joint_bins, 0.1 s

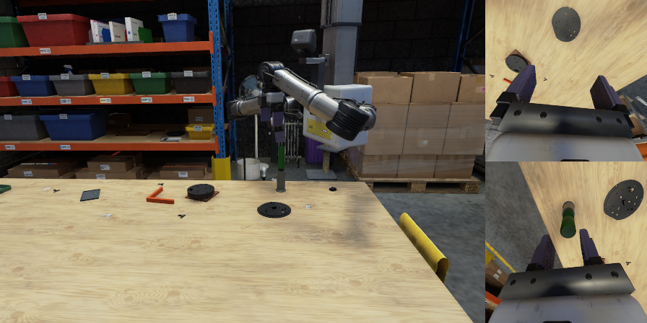R joints 87 11 -75 120 100 -97 140, 317 46 255, -13 8 -99, 50 87 0, 44. L joints 97 47 -66 111 106 -115 69, 448 226 377, 0 0 -100, 0 100 0, 94. Torso joints 260. Base. Camera 937 1258 583, -32 -90 -31, -94 35 -3

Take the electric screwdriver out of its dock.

127 127 127 127 127 129 128 120 128 128 128 128 128 128 128 255 128 128 128 128
